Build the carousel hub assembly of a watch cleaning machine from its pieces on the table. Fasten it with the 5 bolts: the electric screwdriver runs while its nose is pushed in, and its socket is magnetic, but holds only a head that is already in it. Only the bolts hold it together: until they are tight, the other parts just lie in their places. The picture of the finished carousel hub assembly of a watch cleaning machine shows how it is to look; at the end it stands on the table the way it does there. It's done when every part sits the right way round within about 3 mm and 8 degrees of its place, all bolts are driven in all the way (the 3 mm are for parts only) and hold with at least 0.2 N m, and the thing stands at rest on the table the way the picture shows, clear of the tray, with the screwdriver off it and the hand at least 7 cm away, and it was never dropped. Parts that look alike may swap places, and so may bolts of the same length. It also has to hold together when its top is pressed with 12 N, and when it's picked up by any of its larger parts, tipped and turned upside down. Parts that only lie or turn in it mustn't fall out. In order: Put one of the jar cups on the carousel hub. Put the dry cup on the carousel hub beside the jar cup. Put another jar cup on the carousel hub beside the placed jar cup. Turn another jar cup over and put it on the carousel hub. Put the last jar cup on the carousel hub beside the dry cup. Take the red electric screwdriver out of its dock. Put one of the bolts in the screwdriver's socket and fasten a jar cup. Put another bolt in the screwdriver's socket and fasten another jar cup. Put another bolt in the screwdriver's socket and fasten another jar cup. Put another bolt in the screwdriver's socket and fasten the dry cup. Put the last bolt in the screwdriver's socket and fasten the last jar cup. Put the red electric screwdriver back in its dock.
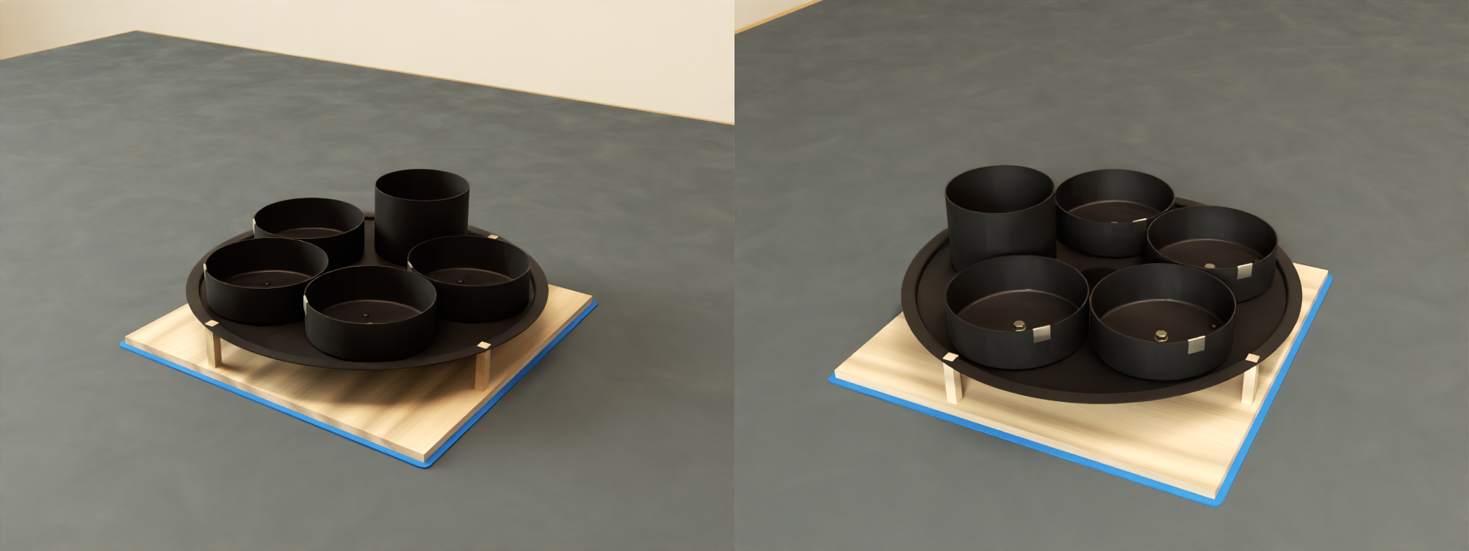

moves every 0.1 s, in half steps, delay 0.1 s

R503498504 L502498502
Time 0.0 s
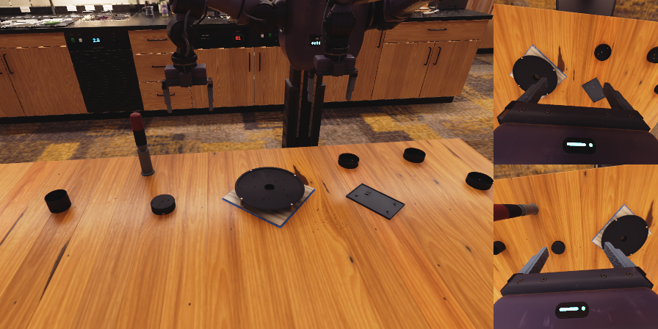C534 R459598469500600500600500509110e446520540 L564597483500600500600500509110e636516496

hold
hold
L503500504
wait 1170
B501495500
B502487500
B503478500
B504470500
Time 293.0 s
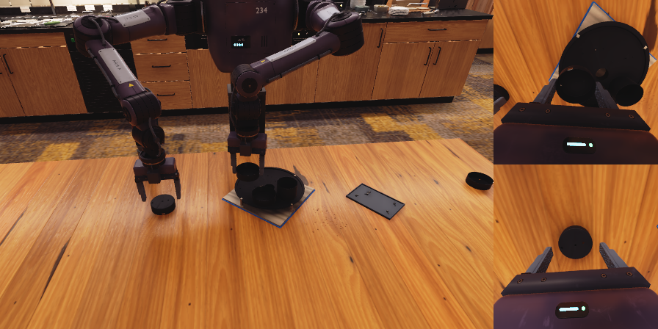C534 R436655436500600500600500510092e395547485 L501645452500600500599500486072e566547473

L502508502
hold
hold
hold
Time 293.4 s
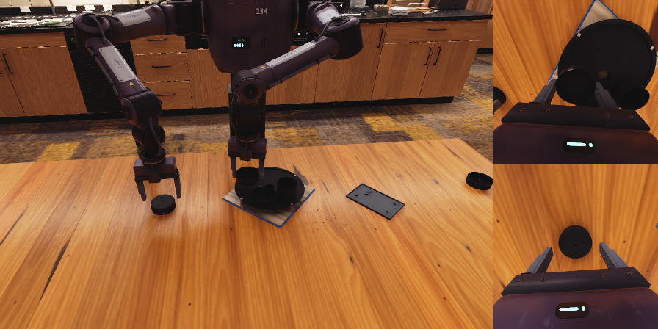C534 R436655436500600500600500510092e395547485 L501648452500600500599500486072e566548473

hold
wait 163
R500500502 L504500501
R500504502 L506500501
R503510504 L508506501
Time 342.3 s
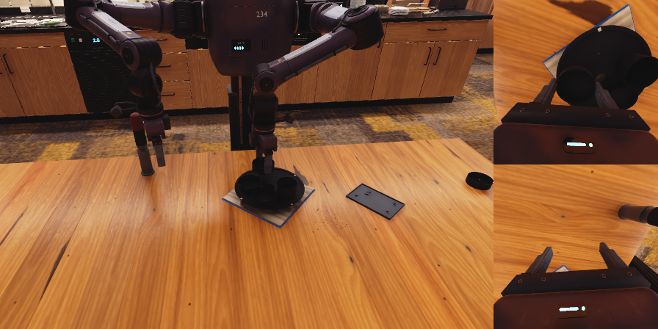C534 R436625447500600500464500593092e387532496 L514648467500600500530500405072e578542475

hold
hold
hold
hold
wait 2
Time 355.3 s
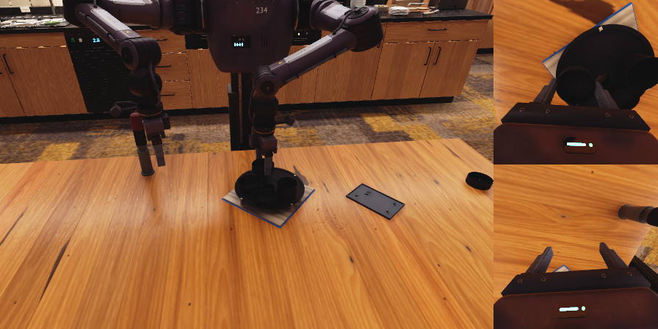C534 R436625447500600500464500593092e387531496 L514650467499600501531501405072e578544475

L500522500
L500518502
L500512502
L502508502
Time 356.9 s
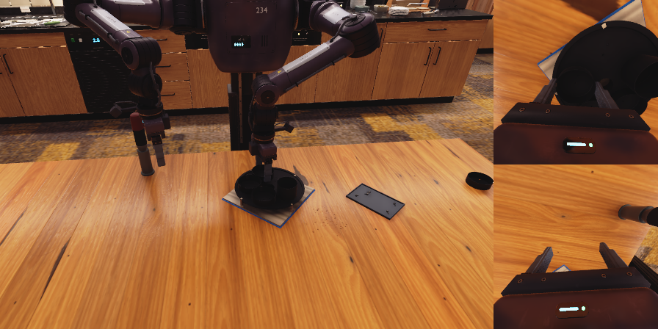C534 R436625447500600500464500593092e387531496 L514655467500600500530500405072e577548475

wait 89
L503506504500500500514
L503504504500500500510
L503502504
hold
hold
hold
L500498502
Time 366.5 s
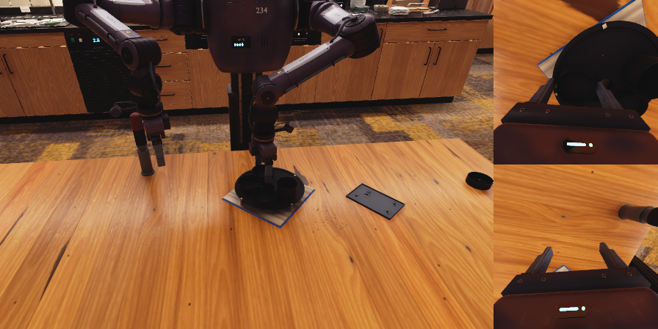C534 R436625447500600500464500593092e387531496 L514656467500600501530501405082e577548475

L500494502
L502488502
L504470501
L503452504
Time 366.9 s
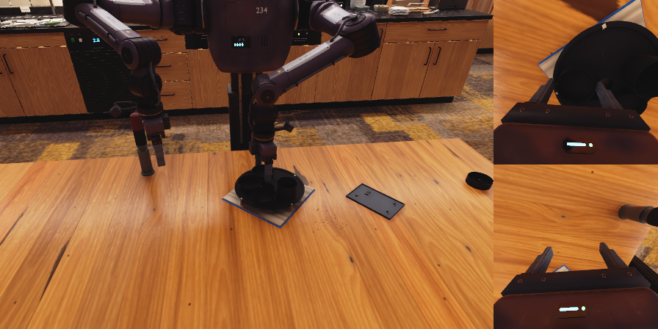C534 R436625447500600500464500593092e387531496 L514655467500600500530500405082e577547475

L502442502e509464503
L502442502
L502456502
L500474500
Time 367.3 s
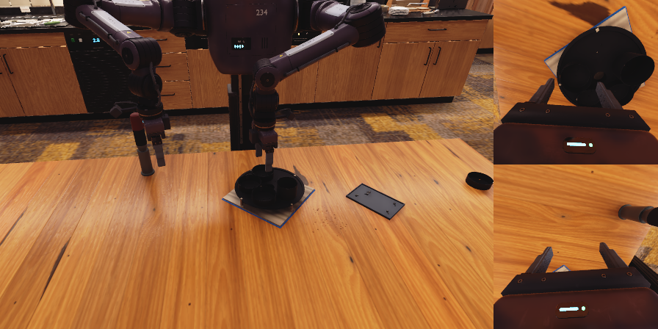C534 R436625447500600500464500593092e387532496 L514643467500600500530500405082e580540476

L502490502
hold
hold
hold
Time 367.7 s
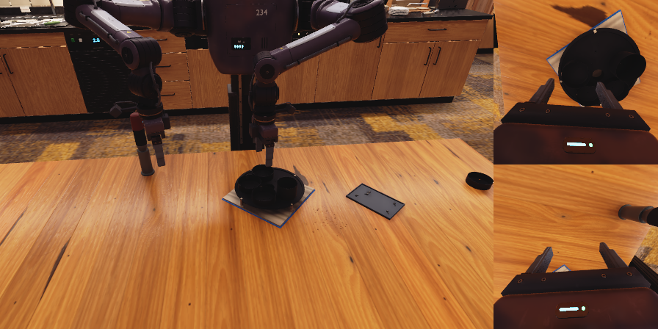C534 R436625447500600500464500593092e387532496 L514640467500600501530501405082e580538476

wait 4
B500501500
B500510500
B500526500
B500540500
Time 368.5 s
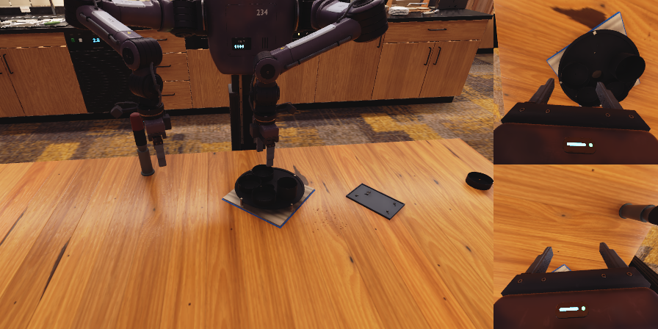C534 R438625447501600500464500593092e388532496 L516640467500600501530500405082e582538476

B500549500
B499551500
B499545500
B500533500
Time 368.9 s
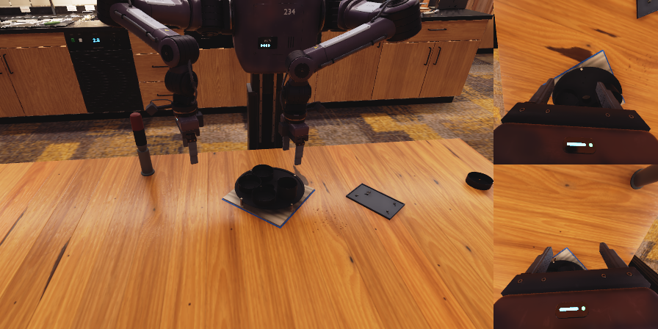C534 R462624450499600500464500593092e408531498 L540640469499600500531501405082e602538478

B500517500
hold
hold
hold
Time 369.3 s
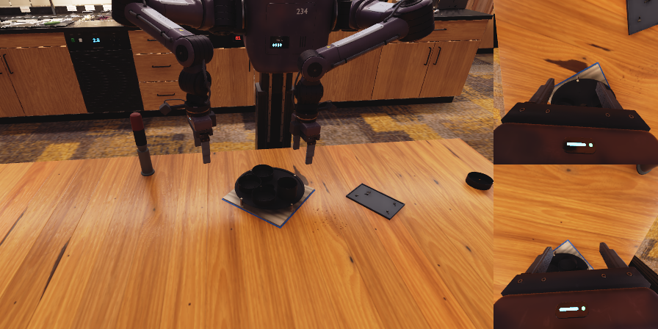C534 R467625450500600500464500593092e417532500 L545640470500600501530501405082e610538479

hold
hold
hold
hold
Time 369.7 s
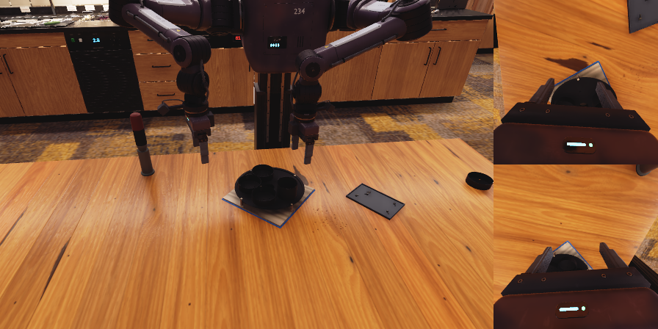C534 R467625450500600500464500593092e417532499 L545640470500600501530501405082e611538479

hold
hold
hold
hold
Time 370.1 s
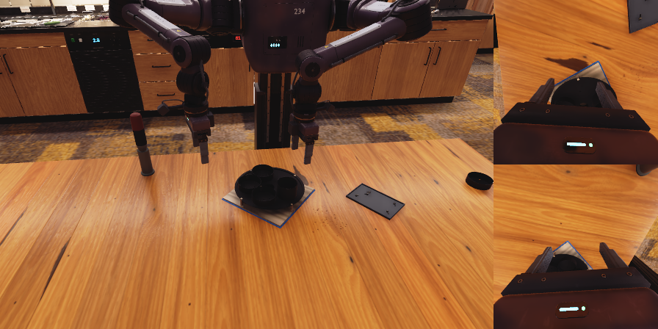C534 R467625450500600500464500593092e417532499 L544640470500600501530501405082e610538479

hold
hold
hold
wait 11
R498498502 L506498501
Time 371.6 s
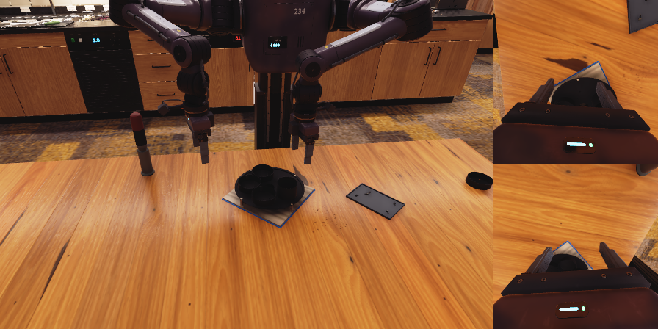C534 R467625450500600500464500593092e417532499 L544640470500600501530501405082e611538479

R490498501 L514500502
R472496500 L535500501500504500500
R447496498 L561500501500506500505
R427496497 L583500498500506500500
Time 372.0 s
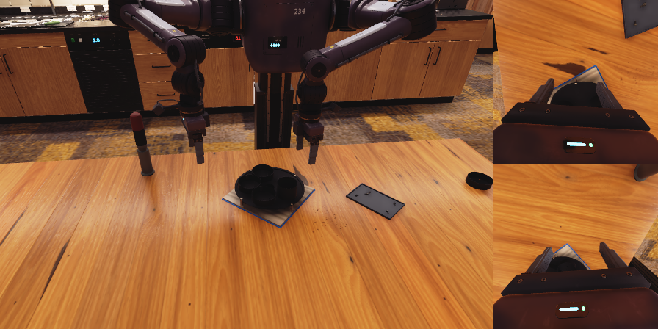C534 R462625450500600500464500593092e416532501 L550640469500600501528501404082e614538480

R413496497 L595500498500508500503
R412496495 L601500497500508500500e575486543
R422496496 L601502497500508500504
R443498497 L601502497500508500500
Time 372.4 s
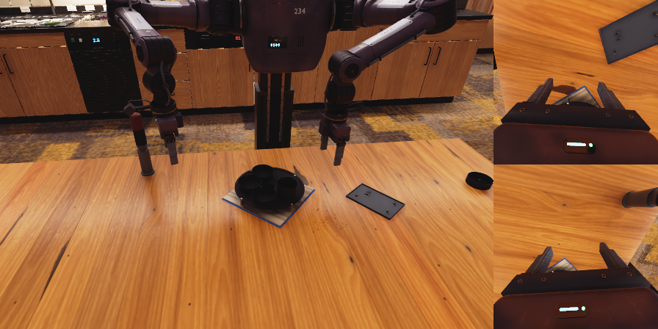C534 R443624448501600500464500593092e410536510 L571640469500600501523501403087e630536488

R467498499 L601502499500508500500
R488498500 L601502499500508500500
L599502499500508500503e558512564
Re505492491 L599504499500508500500
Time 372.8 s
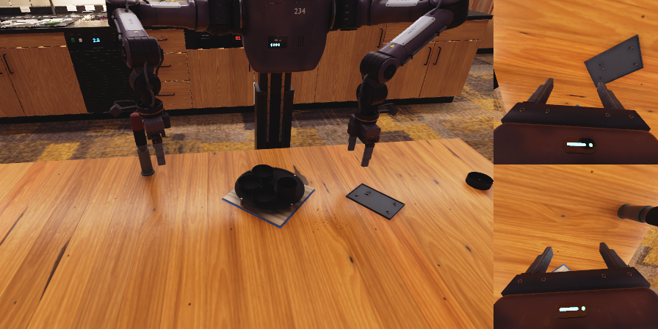C534 R436624448500600500464500593092e409537513 L593641468499600500517501401089e646536502

L599504499500508498500e544512560
L597502497498508498500
L596504496500508500500
L598502493500508500500
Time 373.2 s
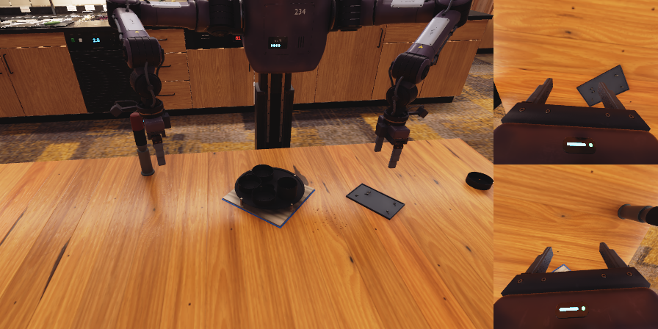C534 R437624448500600500464500593092e409537513 L614642467499600500510500401089e656539516

L601502497500508500503e521518547
L601502499500508498500
L601502497500508498500
L598502495498508500500
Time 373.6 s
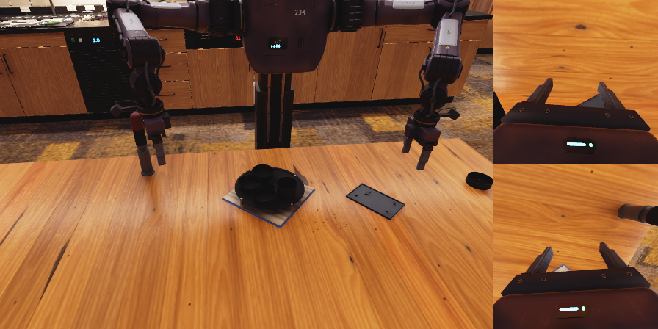C534 R437624448500600500464500593092e409538513 L637642466499600500504500400089e661542527

L599504497500508500500
L599504499500508498500
L599504501500508498500
L599502501500508500500
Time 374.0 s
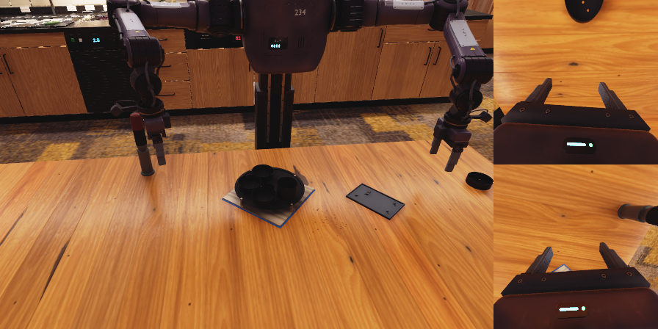C534 R437624447500600500464500593092e409537513 L659643465499600500498500400092e663543532

L597500497500510500500
L596506496498510498500
L597516497498508498500
L585534499500506498500
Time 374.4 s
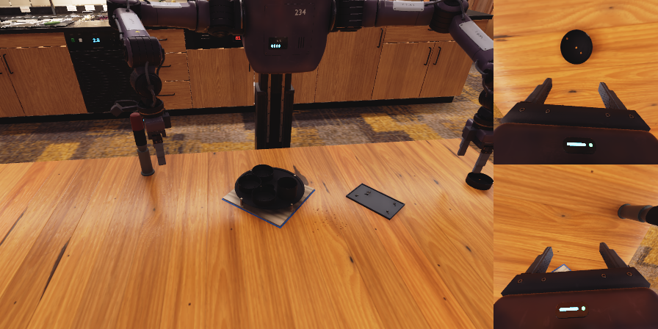C534 R437624448500600500464500593092e409537513 L681645464499600499491499400092e662544530

L568550498500506498500
L545546501
L521530503
L505512503
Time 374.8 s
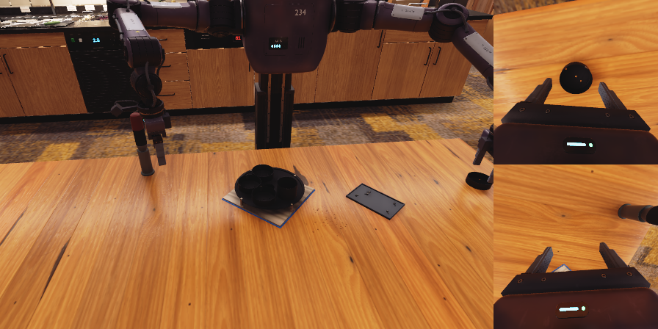C534 R437624447500600500464500593092e409537513 L694655464500600500487500401092e659549521

L498502502
L498498502500500500500
hold
hold
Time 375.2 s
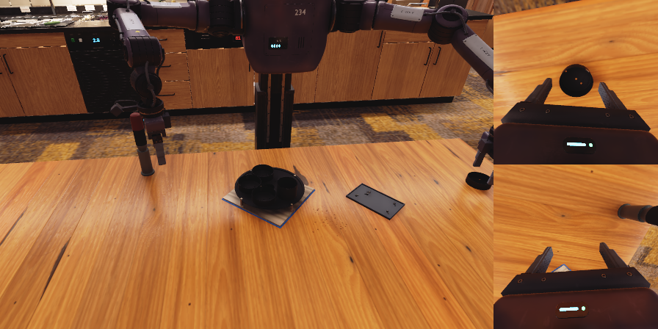C534 R437624448500600500464500593092e409537513 L695656464500600500487500401092e658550520

hold
hold
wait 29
L498502502
L498508502
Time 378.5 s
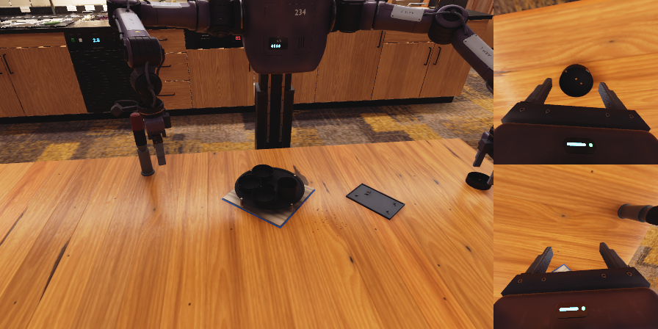C534 R437624448500600500464500593092e409537513 L695656464500600500487500401092e658550520

L496518503500502500500
L492530501500504500460
L494526501500502500460
L496516503500502500460
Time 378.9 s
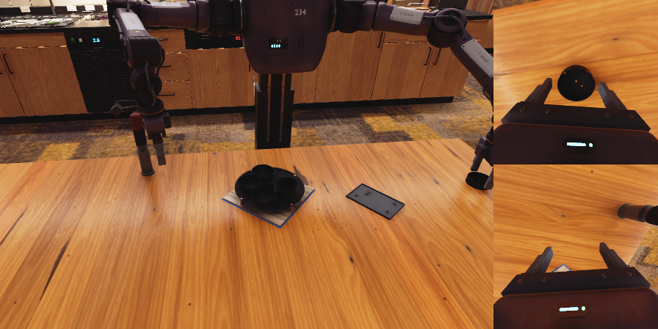C534 R437624448500600500464500593092e409537513 L694661464500600500485500401092e658552518

hold
hold
L498498502498500498460
L498498502498500498490
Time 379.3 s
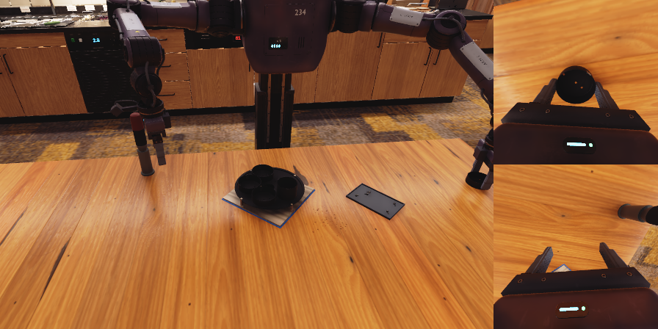C534 R437624448500600500464500593092e409537513 L694663464500600500485500401072e657553518

L498498502500500500490
L500498502500498500490
hold
L500498502500500500500
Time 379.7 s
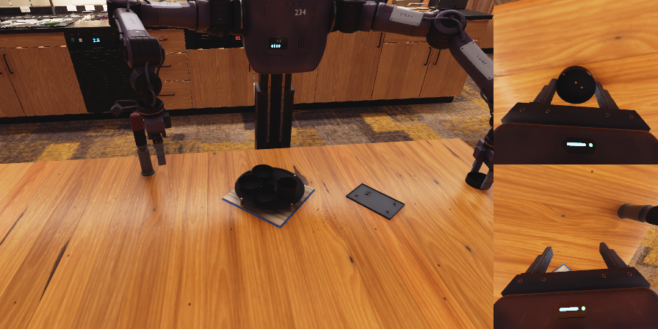C534 R437624447500600500464500593092e409537513 L694662464500600500485500401072e657553518

hold
L498498502
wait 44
L498494502
L500490502
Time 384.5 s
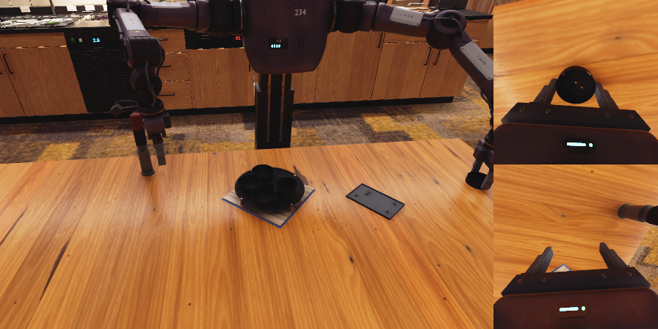C534 R437624448500600500464500593092e409537513 L694663464500600500485500401072e657553518

L500474500
L498452500
L496434501
L492426503500502500500
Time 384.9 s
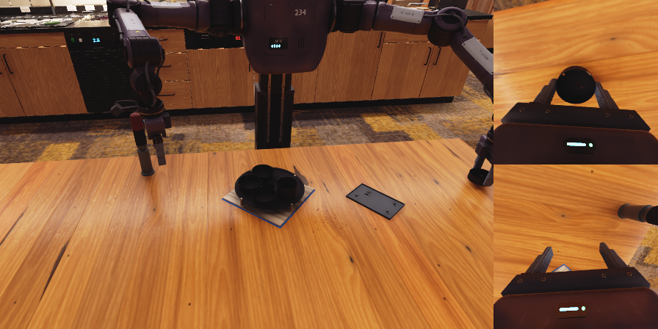C534 R437624447500600500464500593092e409537513 L694657464500600500485500401072e658550520

L478430503500514500500
L458440502500530500500
L434458502500546500500
L411478501502558500500
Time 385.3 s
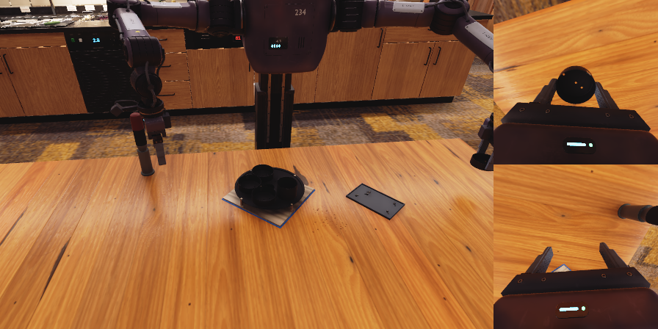C534 R437624448500600500464500593092e409537513 L689642464500600499474499404072e661544528

L399490499502566502500
L396494497500568502500
L398494497498568500500
L397496499500568500500
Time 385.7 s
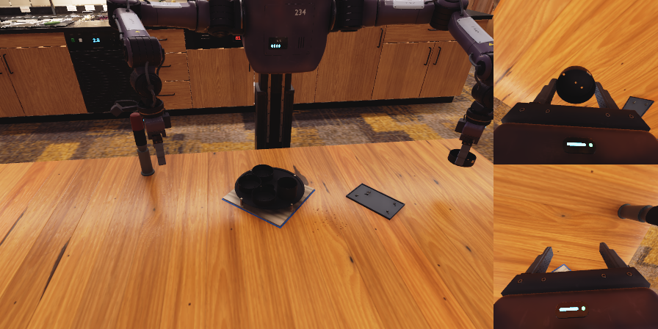C534 R437624447500600500464500593092e409537513 L668639463500600500431500427072e663542532

L397496501500568502500
L399496501500568502500e492488473
L401496501500568500500
L399498501500568500500
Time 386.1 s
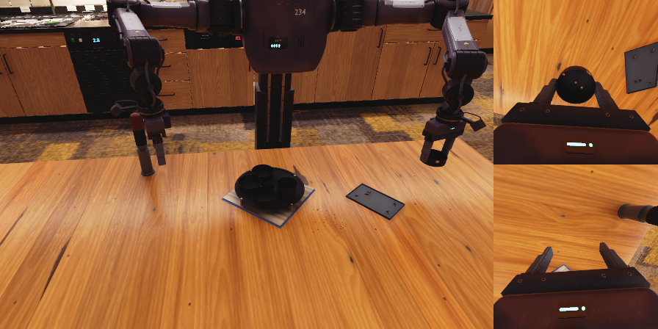C534 R437624448500600500464500593092e409537513 L645639463500600500404500472072e662541529

L397498501500568502500
L397496501500568502500e476484447
L399494501500568500500
L401492499500566500500
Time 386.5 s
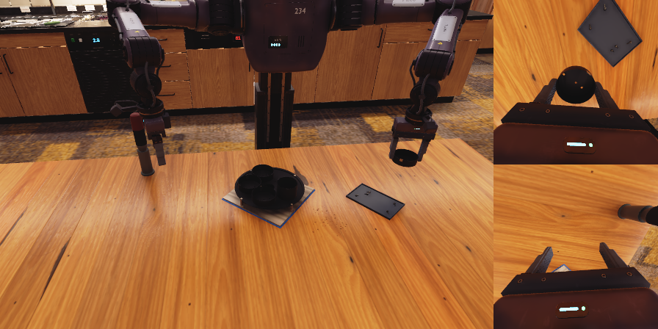C534 R437624447500600500464500593092e409537513 L622638462500600500403500525072e658538520

L400494497500566500500
L400496497500568500500
L401496499500568502500e445486433
L401496501500568502500
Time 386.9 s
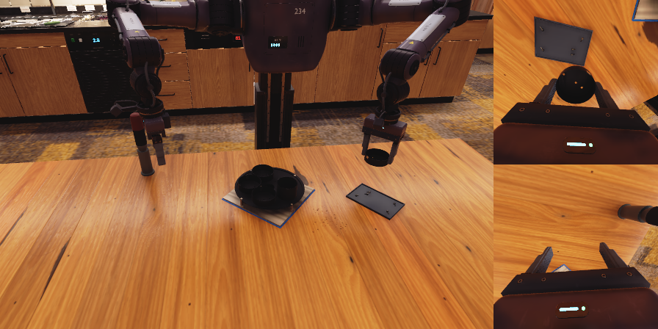C534 R437624447500600500464500593092e409537513 L600637462501600500429501570072e650536506

L403496503498568500500
L401498503500568500500
L401498501500568500500
L399496501500568500500
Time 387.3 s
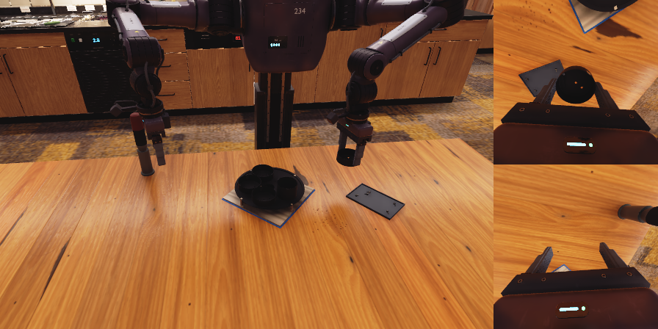C534 R436624447500600500464500593092e409537513 L578637461500600500474500597072e636533493

L397494501500568500500e410486453
L397492499500568500500
L399492499500568500500
L403496501500568502500
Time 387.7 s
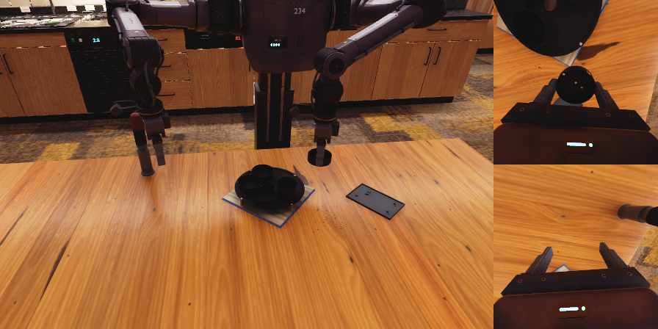C534 R436624447500600500464500593092e409537513 L555636461501600500527500596072e616531482

L413506501498560502500
L427522501498550500500
L452536501500534500500
L478544501500516500500
